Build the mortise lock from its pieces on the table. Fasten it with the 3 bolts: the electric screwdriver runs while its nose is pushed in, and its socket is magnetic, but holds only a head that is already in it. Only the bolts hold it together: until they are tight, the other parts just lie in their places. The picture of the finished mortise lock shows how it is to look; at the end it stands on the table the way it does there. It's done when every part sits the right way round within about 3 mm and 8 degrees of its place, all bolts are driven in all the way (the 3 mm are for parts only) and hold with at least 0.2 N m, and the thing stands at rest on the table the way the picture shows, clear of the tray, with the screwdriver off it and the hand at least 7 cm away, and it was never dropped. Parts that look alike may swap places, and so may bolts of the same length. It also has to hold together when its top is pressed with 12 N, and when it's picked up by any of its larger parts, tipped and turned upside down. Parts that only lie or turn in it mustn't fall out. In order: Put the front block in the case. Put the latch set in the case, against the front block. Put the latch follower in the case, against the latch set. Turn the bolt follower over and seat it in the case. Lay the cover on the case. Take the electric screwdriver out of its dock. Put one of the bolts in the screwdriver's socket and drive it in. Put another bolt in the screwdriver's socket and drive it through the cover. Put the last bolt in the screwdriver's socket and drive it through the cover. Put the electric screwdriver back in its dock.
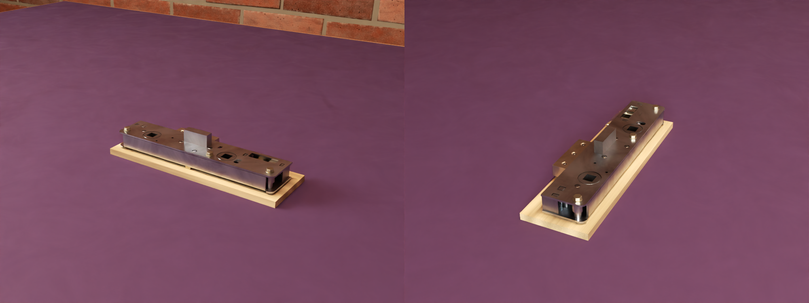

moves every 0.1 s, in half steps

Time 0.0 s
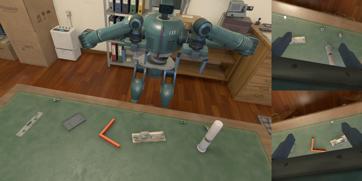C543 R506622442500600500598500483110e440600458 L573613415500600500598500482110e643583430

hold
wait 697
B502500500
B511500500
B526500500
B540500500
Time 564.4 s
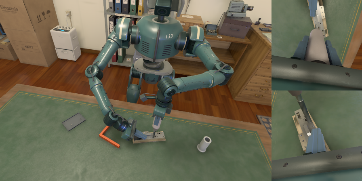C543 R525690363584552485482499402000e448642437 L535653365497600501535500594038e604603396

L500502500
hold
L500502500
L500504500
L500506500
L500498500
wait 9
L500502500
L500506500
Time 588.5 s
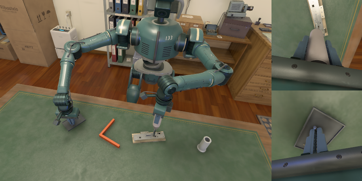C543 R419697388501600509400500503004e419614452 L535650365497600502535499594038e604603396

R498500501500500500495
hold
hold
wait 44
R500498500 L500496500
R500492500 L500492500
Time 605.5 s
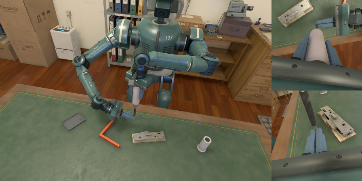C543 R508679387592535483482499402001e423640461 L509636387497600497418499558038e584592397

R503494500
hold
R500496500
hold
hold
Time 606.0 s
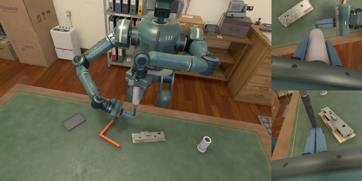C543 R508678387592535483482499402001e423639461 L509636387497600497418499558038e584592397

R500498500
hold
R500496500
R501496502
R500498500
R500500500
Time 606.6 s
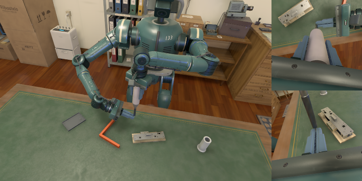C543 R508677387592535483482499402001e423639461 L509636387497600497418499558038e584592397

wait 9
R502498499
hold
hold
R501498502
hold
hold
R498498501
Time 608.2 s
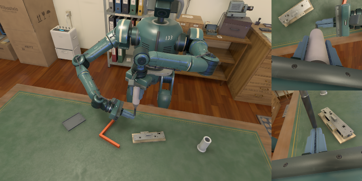C543 R509677387592535483482499402001e423639460 L509636387498600497418500558038e584592397

hold
R499498498
hold
hold
R502498499
R503498500
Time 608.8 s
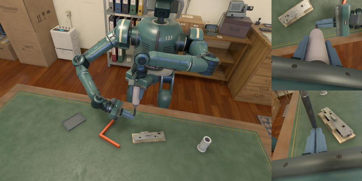C543 R508677387592535483482499402001e423639460 L509635387497600497418500558038e584592397

hold
R500498503
R500498503
R500498503
R498500501
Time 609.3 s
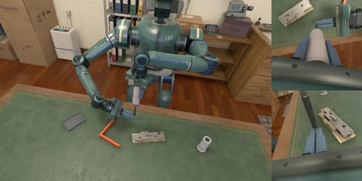C543 R509677387592535483482499402001e423639461 L509635387498600498419499558038e584592397

R497500500
L500498500500508500500
R502498499 L500498500500522500500
L500498500500534500500
R502496499 L500498500500540500500
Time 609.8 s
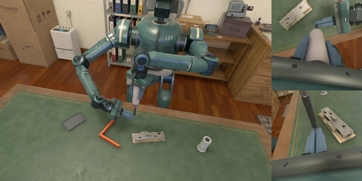C543 R508677387592535483482499402001e423639461 L509635387497600498427499569038e584592397

L500498500500540500500
L500500500500540500500
L500500500500540500500
L500500500500538500500
L500500500500538500500
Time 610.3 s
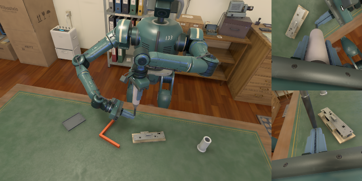C543 R509677387592535483482499402001e423639460 L509635387496600499457500590038e584593397

L500500500500540500500
L498498501500540500500
L498498501500540500500
L498498501500540500500
L500498500501540502500
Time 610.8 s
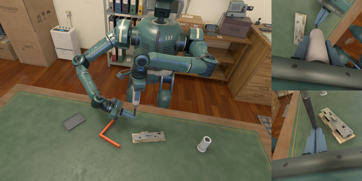C543 R509677387592535483482499402001e423639460 L509636387496600500492500600038e583594397

L500498500500538500500
L500498500500538500500
L500498500500540500500
L500496500500540500500
L500496500500532500500
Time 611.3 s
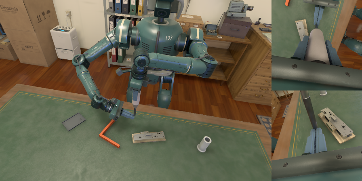C543 R509677387592535483482499402001e423639460 L509636387497600502528499596038e583594397

L500496500500516500500
L500498500
hold
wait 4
R501500502500500500515
R501500502500500500507
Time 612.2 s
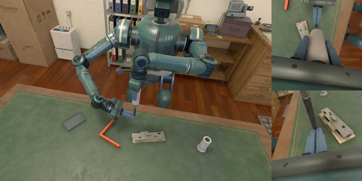C543 R509677387592535483482499402004e423639460 L508636387497600502535499594038e583594397

hold
hold
hold
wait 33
R496500501 L500490500
R488500501500500500493 L502484499
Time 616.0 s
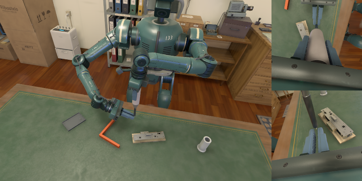C543 R508677387592535483482499402005e423639461 L509635386497600502535499594038e583594397

R479502495500502503500 L501480482
R475502486502506506500 L504482458
R491504464504514512500 L505500436
R516508444505522516500 L508522422
R537514433506526518500 L507544418
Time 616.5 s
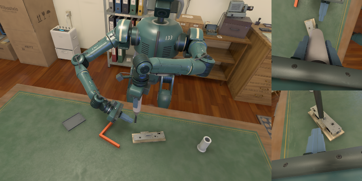C543 R507678378586544474471500404000e423637458 L510636372497600502535499594038e580594398

R545522430506526518500 L506554424
R539530442505522514500 L503558446
R526536461503514510500 L501556467
R511534482501508504500 L499540486
R502524493 L499524496
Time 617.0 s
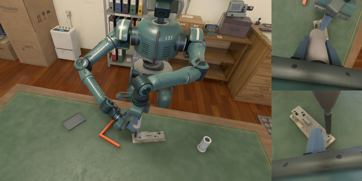C543 R515686367578552464458500409000e431636446 L510650361497600502535499594038e576601398

L500508500
R498504501
hold
hold
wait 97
R500502500
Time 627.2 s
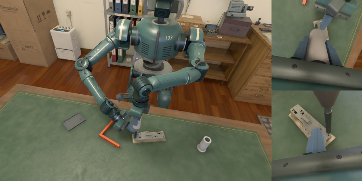C543 R514687367577552464458500409000e431637447 L510651361497600502535499594038e577601398

R498504501
R498506501
R498508501
R500508503
R500508503
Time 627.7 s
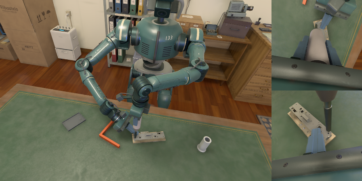C543 R514689368578552464458500409000e431638447 L510651361497600502535499594038e577601398

R500508500
R500508500
R500508500
R498510501501500502500
hold
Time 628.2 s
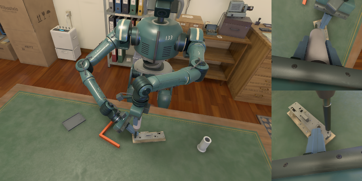C543 R514690367578551464458499409000e432639447 L510650362497600502535499594038e577601398

hold
hold
hold
hold
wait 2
Re506520508
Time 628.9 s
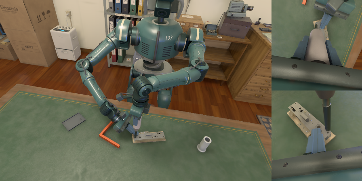C543 R514690367578551464458499409000e432639447 L510650362497600502535499594038e577601398

hold
hold
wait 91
L500500500
L500502500
L500502500
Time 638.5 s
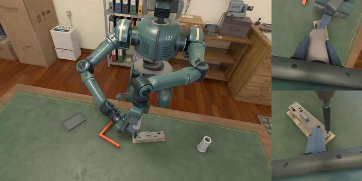C543 R514690367578551463458499409000e432641449 L510651362497600502535499594038e577602398

L500500500
L501500502
L501502502
L500502500
L500502500
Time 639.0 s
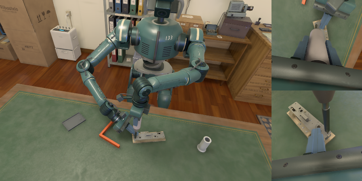C543 R514690367578551463458499409000e432641449 L511652362497600502535499594038e577602398

hold
L500500500
L500500500
hold
L500500500
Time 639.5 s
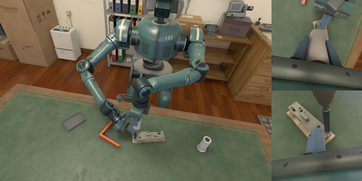C543 R514690367578551463458499409000e432641449 L511652362497600502535499594038e577602398

L500500500
L500500500
L500500500
L500502500
hold
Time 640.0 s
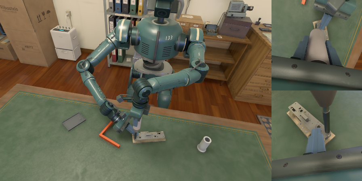C543 R514690367578551463458499409000e432641449 L511653362497600502535500594038e577603398

L500500500
L500500500
L500502500
hold
L500498500
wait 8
L500500500
L500504500
L500508500
L500512500
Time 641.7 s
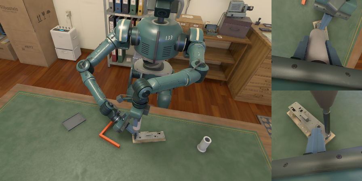C543 R514690367578552463458499409000e432641449 L510654362497600502535500594038e577603398

L500510500502500499500
hold
L500508500
L500510500
hold
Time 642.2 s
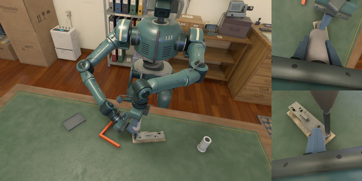C543 R514690367578551463458499409000e432641449 L510654362497600502535500594038e577603398

hold
L501510502
hold
L502510499
L502510499
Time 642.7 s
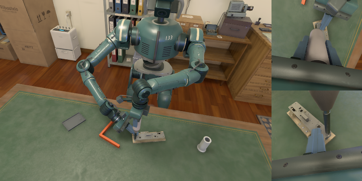C543 R514690367578551463458499409000e432641449 L510654362497600502535500594038e577603398

hold
L500510500
L500512500
hold
hold
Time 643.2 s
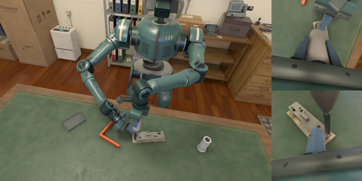C543 R514690367578552463458499409000e432641449 L510655362497600502535499594038e577604398

hold
hold
hold
hold
L501512502
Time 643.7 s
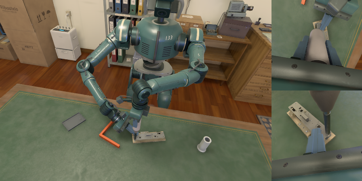C543 R514690367578552463458499409000e432641449 L510655362497600502535499594038e577604398

hold
hold
hold
hold
hold
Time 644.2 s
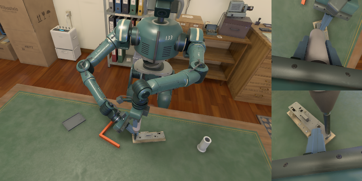C543 R514690367578552463458499409000e432641449 L510655362497600501535500594038e577604398

hold
L500512500
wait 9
L502510499
L502508499
L502504499
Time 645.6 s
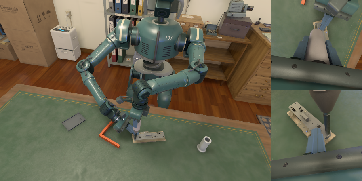C543 R514690367578552463458499409000e432641449 L510655362497600502535500594038e577604398

L501500502
L501496502
L500494500
L500490500
L500482500
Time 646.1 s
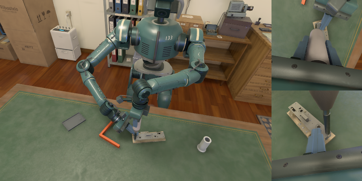C543 R514690367578551464458499409000e432641449 L510654362497600502535499594038e577603398

L501476502
L500478500
L499486498
L499492498
L500496500
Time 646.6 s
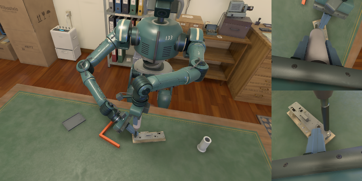C543 R514690367578551464458499409000e432641449 L510650362497600502535499594038e576601398

hold
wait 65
R500508503
R500500503
R498486504504500502514
R494464502507504500508
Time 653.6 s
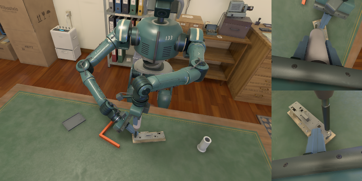C543 R514689368577552464458500409002e432640448 L510650362497600502535499594038e576601398

R480450507518512497500
R458452514538522494500
R441462518553532491500
R434472521557538490500
R432480523558540492500
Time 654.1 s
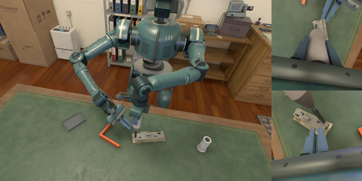C543 R502678371573560467440532427006e423627451 L510650362497600502535499594038e576601398

R432484523558540492500
R432490523557542493500
R432494523555544494500
R434496521554546495500
R437496522554548495500
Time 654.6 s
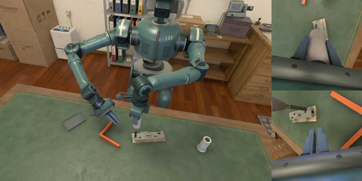C543 R484676377565571473424562479006e417618458 L510650362497600502535499594038e576601398

R435500523552550496500
R432502523549550496500e485470521
R431504524548550497500 Le503492500
R432504523547552500500e490478520
R435506523546554501500
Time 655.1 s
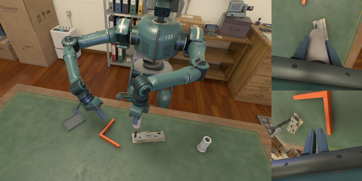C543 R466676383556580479432560543006e413611463 L510650362497600502535499594038e577600398

R435510523546554501500
R434508521543556501500
R434512521541558502500
R435514523540558503500
R432518523539558506500
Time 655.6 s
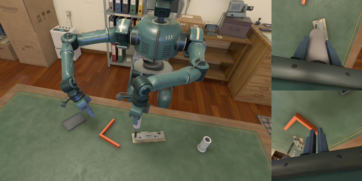C543 R449679389546587485467533588006e411608468 L510650362497600502535499594038e577601398

R432522523538560507500
R432530523535560507500
R440538519529556506500
R453550517524544505500
R471548511515528504500
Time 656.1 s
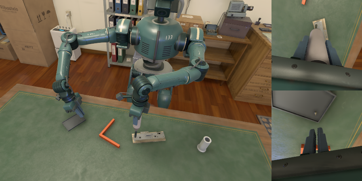C543 R433688394536593490515505599006e411609469 L510650362497600502535499594038e577601398

R488534507507512502500
R498518501
hold
hold
R500498500500500500500
hold
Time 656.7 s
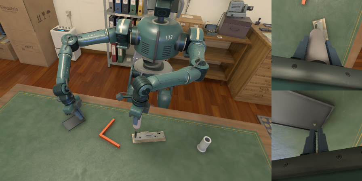C543 R431693395534594492520501598006e411610468 L510650362497600502535499594038e577601398

hold
R500500500
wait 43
R500502500500502500500
R500504500501506502500
R500506500501506502500
R499504498500506500500
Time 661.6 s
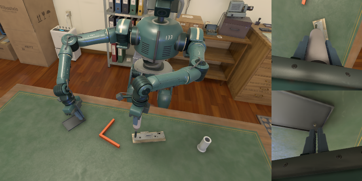C543 R431694395533594491523501597006e411610468 L510650362497600502535499594038e577601398

R499506498500508500500e500494497
R499506498500508500500
R502504499
R500504503
R500504503
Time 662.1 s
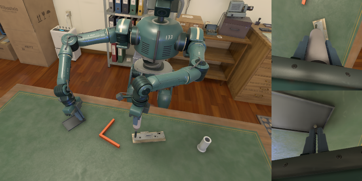C543 R431695395533594490527501596006e411610468 L510650362497600502535499594038e577600398

R498504501
R500504500
hold
R500502500
R500504500
